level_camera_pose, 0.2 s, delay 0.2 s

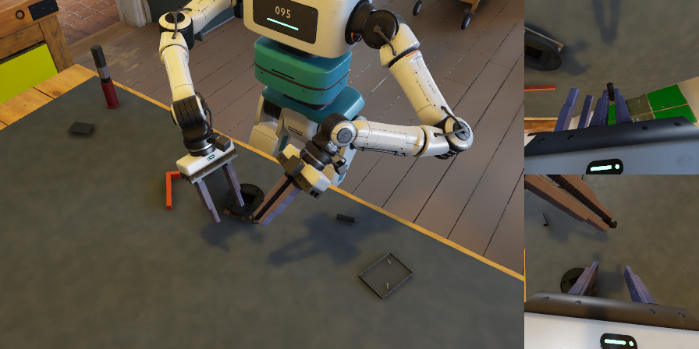R -85 802 657, 28 92 -26, -76 4 -65, 62. L 1 769 605, -63 67 -39, 48 -6 -88, 13. Base. Camera 930, 0 72 69, 100 0 0
R479701414528592474424504435062 L500692401437567461548494412013 B500500500

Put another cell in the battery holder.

L487680407429556458541485410000
